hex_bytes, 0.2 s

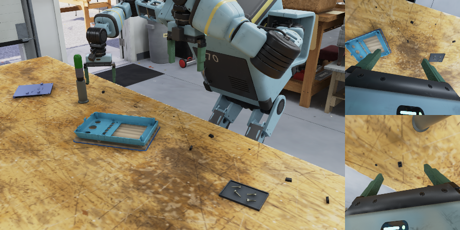R -338 537 1487, -1 100 0, -100 -1 -9, 110. L 38 310 1009, 0 100 0, 70 0 -71, 110. Base. Camera 597, 0 44 90, 100 1 0

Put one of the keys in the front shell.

8187D187E81480287F000800800800800800800000800800800
